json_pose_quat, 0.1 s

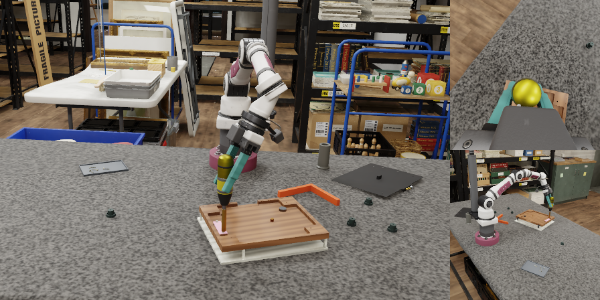R 585 -11 175, 21 -41 -89, -89 -46 0, 37. Camera 1596 27 608, -94 -3 -33, -5 100 4
{"arm": {"position": [0.585, -0.011, 0.175], "rotation": [0.123, 0.831, -0.504, 0.202], "gripper": 0.037}}

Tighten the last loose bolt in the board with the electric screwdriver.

{"arm": {"position": [0.585, -0.010, 0.176], "rotation": [0.114, 0.849, -0.475, 0.202], "gripper": 0.001}}
